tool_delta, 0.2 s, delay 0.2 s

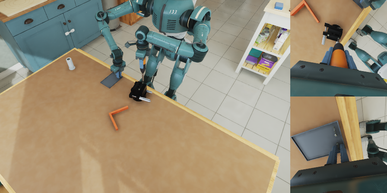R -196 999 1027, -5 100 4, 65 0 76, 12. L -12 749 870, 0 100 0, 29 0 96, 36. Base. Camera 1019, 0 77 64, 100 0 0

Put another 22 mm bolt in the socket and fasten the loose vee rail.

R500500500500500499497 L500500499500500500490 B500500500
